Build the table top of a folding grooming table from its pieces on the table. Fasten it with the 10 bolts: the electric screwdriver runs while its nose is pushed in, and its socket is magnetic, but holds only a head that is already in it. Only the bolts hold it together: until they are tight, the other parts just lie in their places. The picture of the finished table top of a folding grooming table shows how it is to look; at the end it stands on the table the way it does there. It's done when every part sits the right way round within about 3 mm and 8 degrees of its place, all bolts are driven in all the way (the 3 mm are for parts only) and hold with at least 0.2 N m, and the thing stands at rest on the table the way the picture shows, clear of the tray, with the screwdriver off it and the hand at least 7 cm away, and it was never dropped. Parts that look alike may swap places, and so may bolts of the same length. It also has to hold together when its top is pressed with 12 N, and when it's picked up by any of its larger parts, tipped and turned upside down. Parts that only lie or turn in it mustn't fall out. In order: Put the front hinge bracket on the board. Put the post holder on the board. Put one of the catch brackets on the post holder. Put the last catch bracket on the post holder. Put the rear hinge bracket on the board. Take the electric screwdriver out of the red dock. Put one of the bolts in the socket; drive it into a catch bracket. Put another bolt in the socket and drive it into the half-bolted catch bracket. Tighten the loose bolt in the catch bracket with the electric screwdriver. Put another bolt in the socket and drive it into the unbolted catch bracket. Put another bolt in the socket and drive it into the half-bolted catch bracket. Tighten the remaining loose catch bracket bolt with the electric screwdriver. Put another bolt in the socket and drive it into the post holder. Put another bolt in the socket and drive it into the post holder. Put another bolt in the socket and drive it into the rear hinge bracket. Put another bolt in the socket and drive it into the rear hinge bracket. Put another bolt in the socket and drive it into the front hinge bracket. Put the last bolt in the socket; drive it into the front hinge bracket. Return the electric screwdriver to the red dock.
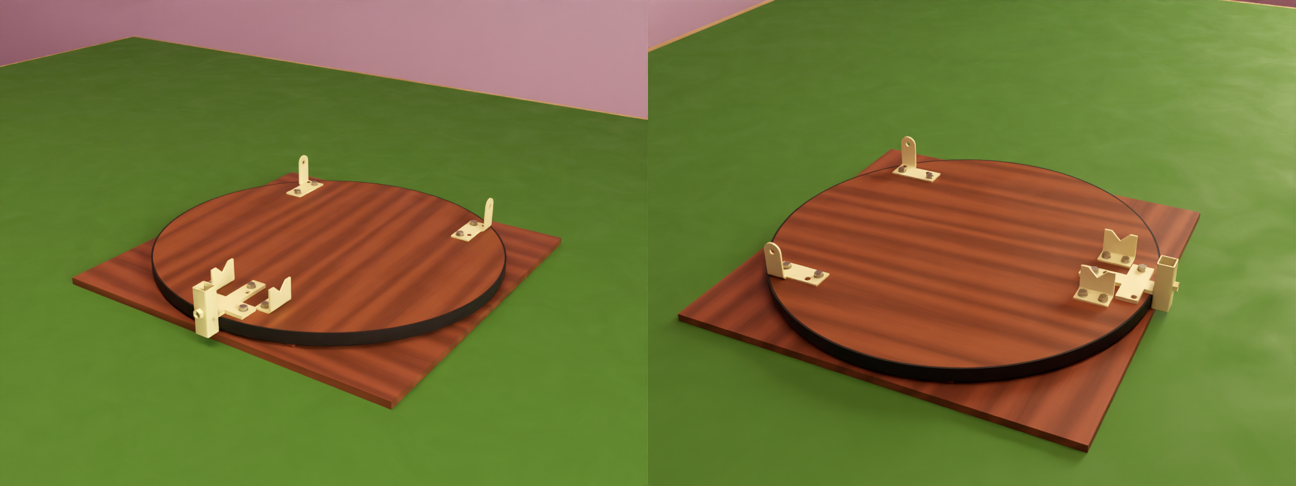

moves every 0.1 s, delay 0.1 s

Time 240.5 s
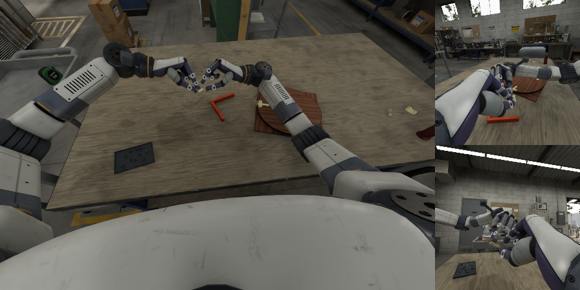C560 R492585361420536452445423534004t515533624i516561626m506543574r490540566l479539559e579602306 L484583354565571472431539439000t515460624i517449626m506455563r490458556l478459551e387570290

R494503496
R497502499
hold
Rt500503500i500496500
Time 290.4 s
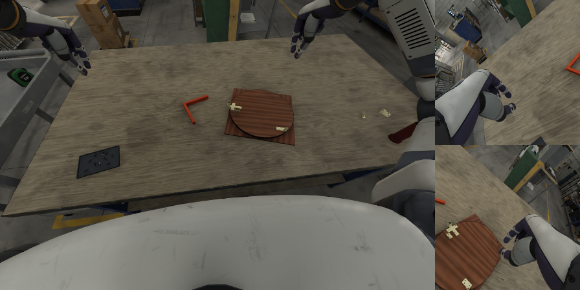C560 R561558364500600500489500599005t515533624i516561625m506544574r490540566l479540559e623553298 L412559346500600500513500401004t515467624i516439625m506457574r490460566l479461559e366535259

B501432499
B501431499
B500429499
R500500500 B500428499
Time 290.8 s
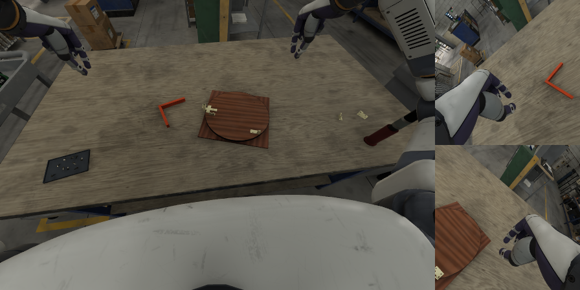C560 R561559364500600500489500599005t515533624i516561625m506544574r490540566l479540559e622553298 L412559346500600500513500401004t515467624i516439625m506457574r490460566l479461559e365535259

B500426499
B500426499
B501427499
B501429499
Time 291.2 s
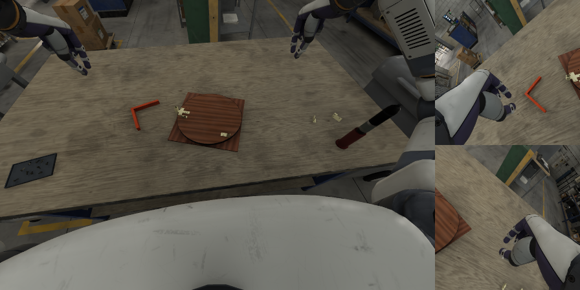C560 R561559364500600500489500599005t515533624i516561625m506544574r490540566l479540559e622553298 L412559346500600500513500401004t515467624i516439625m506457574r490460566l479461559e365535259

B500432499
B501434499
R499499499500499500500 B501436499
B500440499
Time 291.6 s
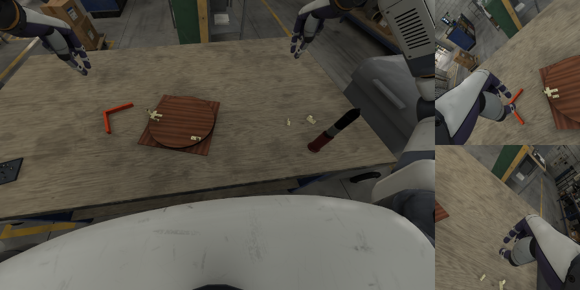C560 R561558364500600500489500599005t515533624i516561625m506544574r490540566l479540559e622553299 L412559346500600500513500401004t515467624i516439625m506457574r490460566l479461559e365535259

B501443499
B501448499
B500454500
B500459500
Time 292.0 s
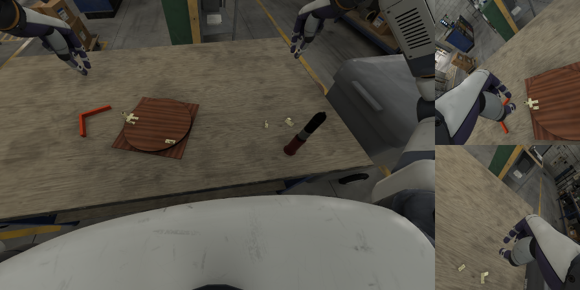C560 R561559364499600500488500599005t515533624i516561625m506544574r490540566l479540559e622553298 L412559346499600500513500401004t515467624i516439625m506457574r490460566l479461559e365535259

B501465499
B501470499
B500477500
B500484500
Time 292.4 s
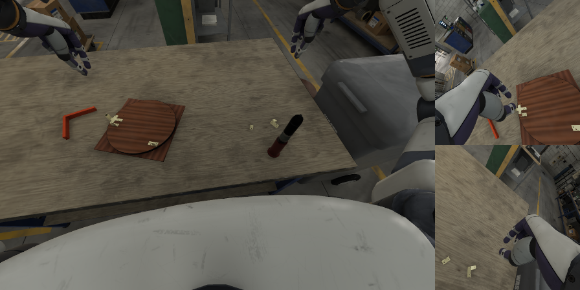C560 R561559364499600500488500599005t515533624i516561625m506544574r490540566l479540559e622553298 L412559346499600500513500401004t515467624i516439625m506457574r490460566l479461559e365535259

B500491500
hold
hold
hold
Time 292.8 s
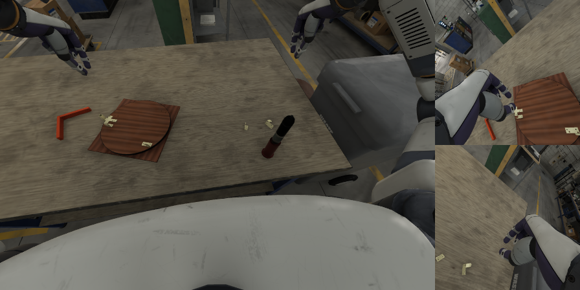C560 R561559364499600500488500599005t515533624i516561625m506544574r490540566l479540559e622553298 L412559346500600500513500401004t515467624i516439625m506457574r490460566l479461559e365535259

hold
hold
hold
hold
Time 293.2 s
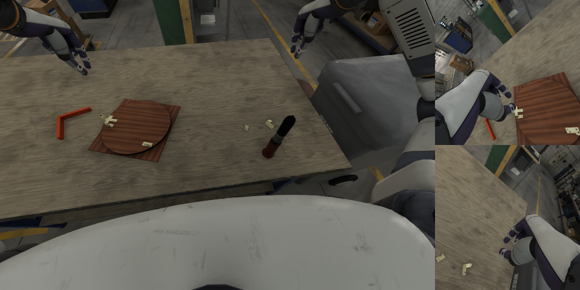C560 R561559364500600500488500599005t515533624i516561625m506544574r490540566l479540559e622553298 L412559346500600500513500401004t515467624i516439625m506457574r490460566l479461559e365535259

hold
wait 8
L506502501500503500500
L519507502500509500500
L533512503500515500500
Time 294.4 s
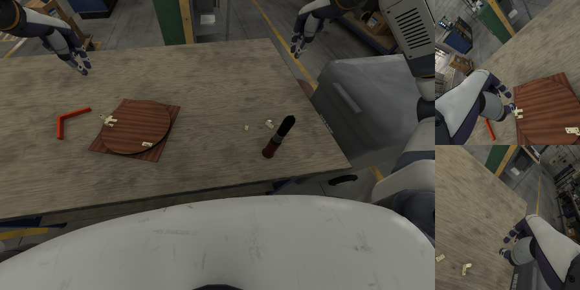C560 R561559364500600500488500599005t515533624i516561625m506544574r490540566l479540559e622553298 L413559346500600500511500401004t515467624i516439625m506457574r490460566l479461559e365535259

L543516504500519500500
L549518504500522500500
L551519505500523500500e510502523
L552519504500524500500
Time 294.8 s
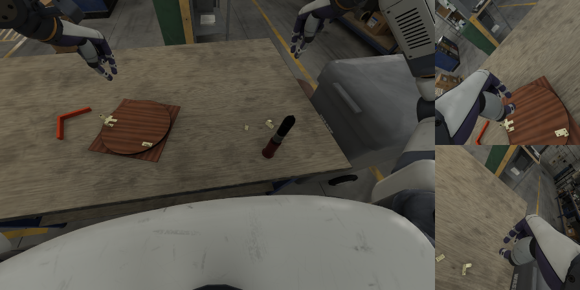C560 R561559364500600500488500599005t515533624i516561625m506544574r490540566l479540559e622553298 L429565347499600500486500401004t515467624i516439625m506457574r490460566l479461559e368537266

L552519504500524499500
L553519504500524499500
L551520505500524499500e519505531
L551520505500524500500
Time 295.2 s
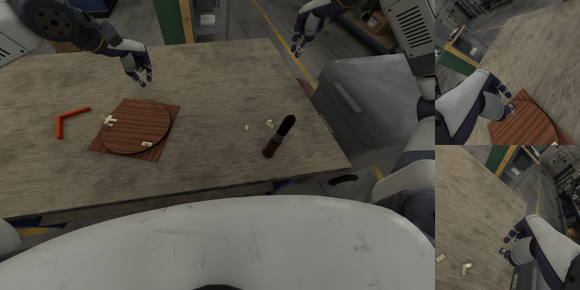C560 R561558364500600500488500599005t515533624i516561625m506544574r490540566l479540559e622553298 L450572349499600500454499411004t515467624i516439625m506457574r490460566l479461559e374538277

L552519505500523500500
L553519504500523499500
L553518504500524499500
L553519504500524499500e534511531
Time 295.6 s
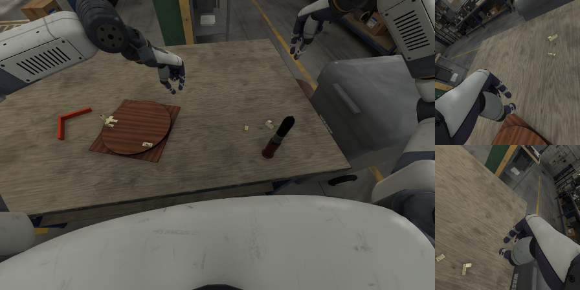C560 R561559364500600500488500599005t515533624i516561625m506544574r490540566l479540559e623554298 L472581350499600499427499432004t515467624i516439625m506457574r490460566l479461559e384542291

Re499502501 L553520504500524500500
L552521505501524500500
L551519506501523499500
L550522505500523499500
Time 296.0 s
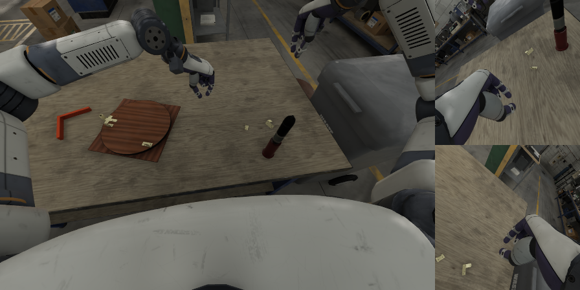C560 R561559364500600500488500599005t515533624i516561625m506544574r490540566l479540559e622554298 L493589352499600500408499461004t515467624i516439625m506457574r490460566l479461559e400546303

L552519505500524500500
L552519504500524500500
L553518504501524500500
L551519505501523500500
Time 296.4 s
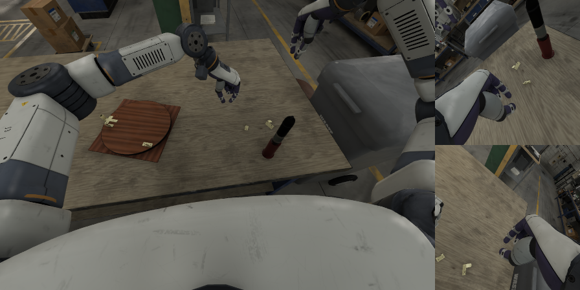C560 R561559364500600500488500599005t515533624i516561625m506544574r490540566l479540559e622554298 L514597353499600499400499493004t515467624i516439625m506457574r490460566l479461559e421554313

L546521504500521500500e561507507
L536524503500517499500e549502503
L521527502501510499500
L509529501501504500500
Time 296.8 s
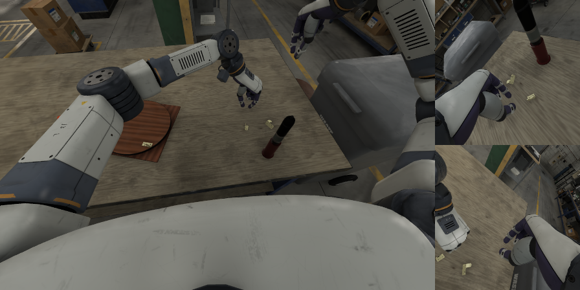C560 R561559364500600500488500599005t515533624i516561625m506544574r490540566l479540559e622554298 L533605355499600499403500523004t515467624i516439625m506457574r490460566l479461559e445558316

L502526500
L500519500
hold
hold
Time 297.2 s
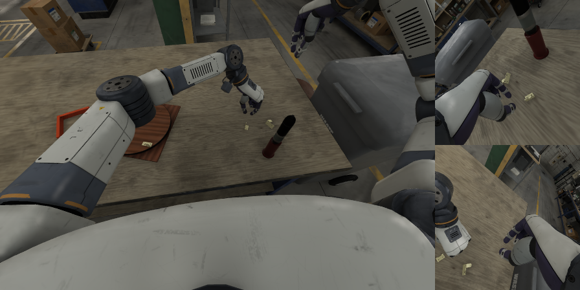C560 R561558364500600500488500599005t515533624i516561625m506544574r490540566l479540559e622554299 L536615355499600499404500527004t515467624i516439625m506457574r490460566l479461559e450563315

L500500500
hold
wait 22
L499504497500501500500
L498510491
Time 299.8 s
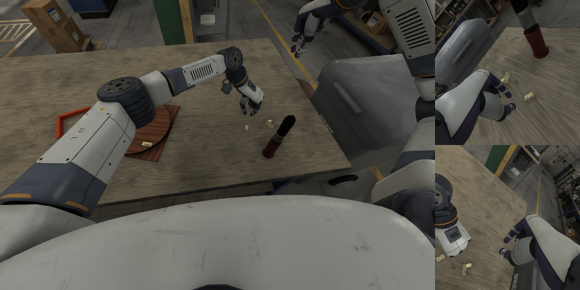C560 R561558364500600500488500599005t515533624i516561625m506544574r490540566l479540559e622554299 L536616355499600500404500526004t515467624i516439625m506457574r490460566l479461559e450563315

L497516487500501500500
L496518487
L497518490
L498516494e497506498
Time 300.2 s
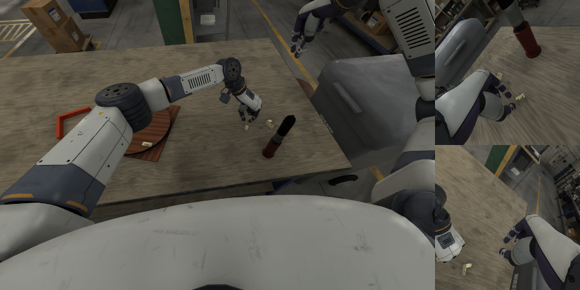C560 R561558364500600500488500599005t515533624i516561625m506544574r490540566l479540559e622554299 L534622350499600500404499528004t515467624i516439625m506457574r490460566l479461559e446566314

L500511498
hold
hold
hold
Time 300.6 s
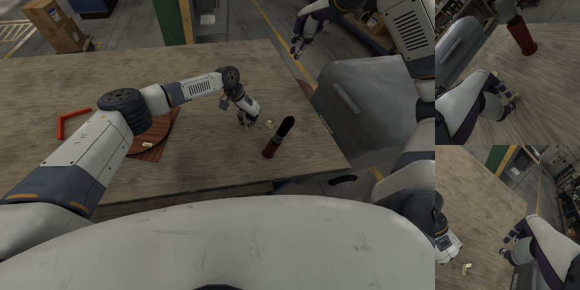C560 R561559364500600500488500599005t515533624i516561625m506544574r490540566l479540559e622554298 L534627349499600500404500528004t515467624i516439625m506457574r490460566l479461559e445569314

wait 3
Lt500496500i500505500
hold
Lt500496500i500505500
Lt500496500i501505500
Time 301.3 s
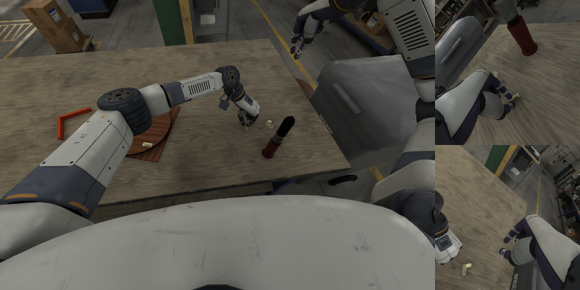C560 R561559364500600500488500599005t515533624i516561625m506544574r490540566l479540559e622554298 L534627349499600500404500528000t515464624i516443626m506457574r490460566l479461559e445569314

Lt500496500i501505500
Lt500496500
Li500502499
Lt500497499i500505498m500500499
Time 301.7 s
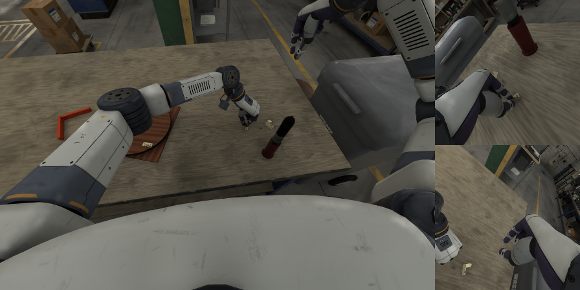C560 R561559364500600500488500599005t515533624i516561625m506544574r490540566l479540559e622554298 L534627349499600500404500528000t515461625i517447626m506457574r490460566l479461559e445569314

Lt500493497i501509497m500500497r500500497l500500497
Lt501493497
Lm500500497r500500497l501500497
Lm500500497r500500497l501499498
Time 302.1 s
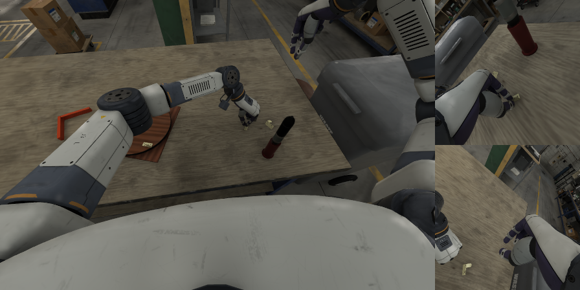C560 R561559364500600500488500599005t515533624i516561625m506544574r490540566l479540559e622554298 L534627349499600500404500528000t515460624i517448626m506456571r490460563l479461557e445569314

Lm500500497l501499498
Lt501492498m500500497r500500497l500500498
Lm500500497r500500497l500500498
Lm500500497l500500498
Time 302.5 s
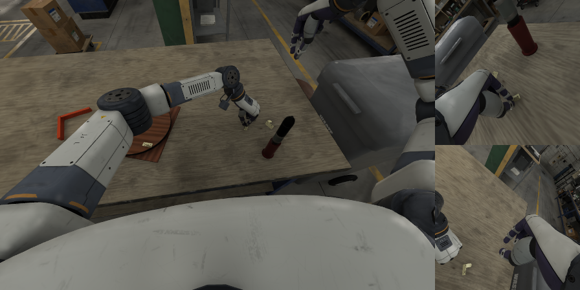C560 R561559364500600500488500599005t515533624i516561625m506544574r490540566l479540559e622554298 L534627349499600500404500528000t515460624i517449626m507456568r490460560l479460554e445569314

Lm500500497r500499498
Lm500499498l500499499
Lm500499498
L500493500r499499499
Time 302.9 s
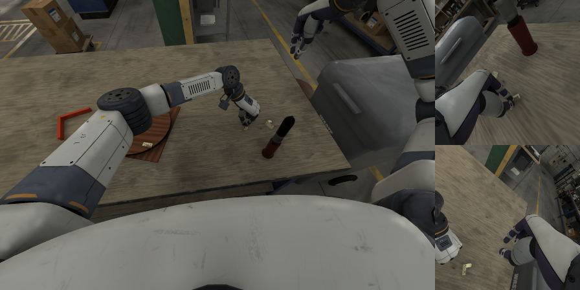C560 R561559364500600500488500599005t515533624i516561625m506544574r490540566l479540559e622554298 L534627349499600500404500528000t515460624i517448626m507456564r490459558l479459552e445569314

L500479501
L493468501500498500500r499499499
L481465501500494500500r500499499e473479503
L466472502500490500500
